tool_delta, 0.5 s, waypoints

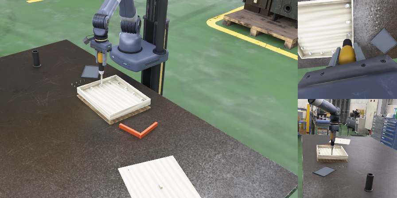R -203 878 1729, 0 100 1, -79 -1 61, 36. Base. Camera 1062, 3 54 84, 100 -5 0

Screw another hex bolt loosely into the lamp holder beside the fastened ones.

R500500503500500500464 B500500500
